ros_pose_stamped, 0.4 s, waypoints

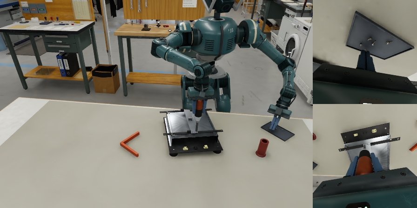R 570 -237 222, -1 0 -100, 0 -100 0, 34. L 514 222 27, 36 -40 -84, 74 68 -1, 2. Base. Camera 1438 -528 822, -84 9 -53, 11 99 -2
right_pose: {position: {x: 0.5699, y: -0.2375, z: 0.2216}, orientation: {x: 1.000, y: 0.000, z: -0.004, w: 0.000}}
right_gripper: {position: 0.0343}
left_pose: {position: {x: 0.5137, y: 0.2218, z: 0.0267}, orientation: {x: 0.386, y: 0.879, z: -0.115, w: 0.254}}
left_gripper: {position: 0.0018}
base: {forward: 0.0000, left: 0.0000, turn_left: 0.000}

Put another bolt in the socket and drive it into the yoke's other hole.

right_pose: {position: {x: 0.5698, y: -0.2374, z: 0.2193}, orientation: {x: 1.000, y: 0.000, z: -0.004, w: 0.000}}
right_gripper: {position: 0.0000}
left_pose: {position: {x: 0.5170, y: 0.2253, z: 0.0182}, orientation: {x: 0.369, y: 0.887, z: -0.108, w: 0.255}}
left_gripper: {position: 0.0000}
